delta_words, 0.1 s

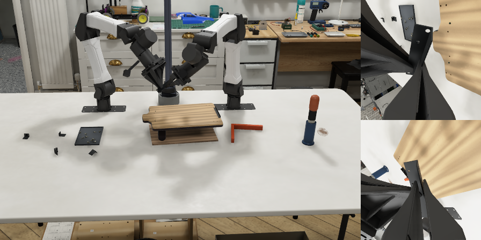R -79 629 1572, 62 73 -28, -63 68 39, 8. L -47 631 1579, -76 65 0, 63 73 -28, 0. Camera 835, 0 44 90, 100 0 0

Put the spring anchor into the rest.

R right 1 up 1 tipaway 0 open 8 L right 0 tipaway 0 close 1
